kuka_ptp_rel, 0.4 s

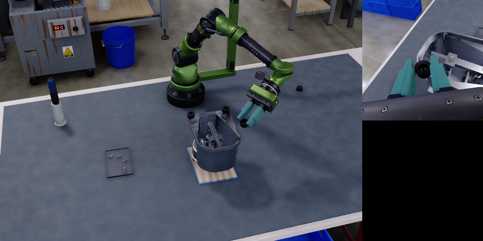R joints -13 35 24 82 -107 104 -101, 519 69 249, 43 -76 -49, -86 -52 5, 28. Camera 1641 -423 1209, -76 19 -62, 25 97 -2

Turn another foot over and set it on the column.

PTP_REL {A1 0.18, A2 2.25, A3 -2.11, A4 2.69, A5 -4.15, A6 -2.03, A7 7.74}
GRIP(0.2)
